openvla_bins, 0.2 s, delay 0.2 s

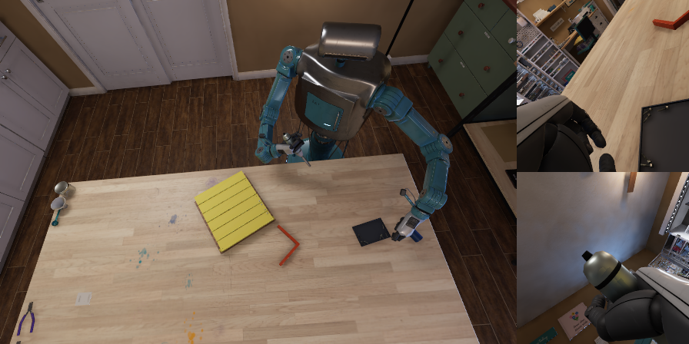R 195 -161 1020, 76 -63 -15, 27 53 -81, 0, tips 35 64 103, 20 37 69, 6 37 68. L 587 261 1023, 2 49 87, 55 -74 40, 3, tips 17 -33 107, 18 -60 108, 6 -43 74. Base. Camera 1157, -6 -45 -89

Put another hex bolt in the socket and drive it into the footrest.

128 128 128 128 128 128 0 128 128 128 128 128 128 128 128 128 108 137 134 127 130 130 8 128 128 128 128 128 128 128 128 128 128 128 128
